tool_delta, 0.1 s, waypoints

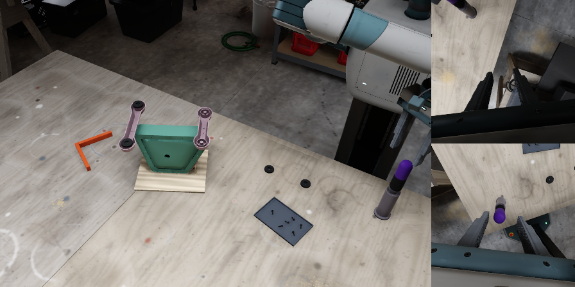R 486 709 698, -1 100 0, -48 0 88, 62. L 601 668 487, 0 100 0, 100 0 -7, 44. Base. Camera 976, 0 70 72, 100 0 0

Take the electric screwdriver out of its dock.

R491496506500500500500 L500499501499501500500 B500500500
